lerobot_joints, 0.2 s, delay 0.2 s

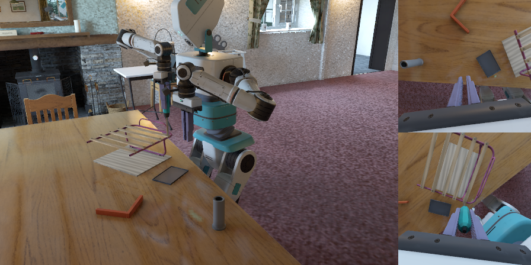R joints 122 19 -91 120 -59 83 -21, 274 -24 1032, 0 0 -100, -86 -50 0, 28. L joints 74 63 -53 121 -85 113 -123, 371 290 989, 0 0 -100, 0 -100 0, 12. Torso joints 335. Base. Camera 1086 1335 1477, -56 -76 -35, -80 60 -2
{"right_j1.pos": 121.9, "right_j2.pos": 18.8, "right_j3.pos": -91.4, "right_j4.pos": 120.4, "right_j5.pos": -59.4, "right_j6.pos": 82.9, "right_j7.pos": -20.8, "right_grip.pos": 22, "left_j1.pos": 73.8, "left_j2.pos": 62.8, "left_j3.pos": -53.0, "left_j4.pos": 120.8, "left_j5.pos": -84.7, "left_j6.pos": 113.2, "left_j7.pos": -123.1, "left_grip.pos": 9, "t1.pos": 335.3, "forward.pos": 0.0, "left.pos": 0.0, "turn_left.pos": 0.0}

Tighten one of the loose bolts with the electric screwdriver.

{"right_j1.pos": 121.9, "right_j2.pos": 19.1, "right_j3.pos": -91.3, "right_j4.pos": 120.5, "right_j5.pos": -59.2, "right_j6.pos": 83.0, "right_j7.pos": -20.9, "right_grip.pos": 0, "left_j1.pos": 73.9, "left_j2.pos": 62.7, "left_j3.pos": -53.0, "left_j4.pos": 120.8, "left_j5.pos": -84.7, "left_j6.pos": 113.2, "left_j7.pos": -123.1, "left_grip.pos": 9, "t1.pos": 335.1, "forward.pos": -0.2, "left.pos": 0.1, "turn_left.pos": 0.0}
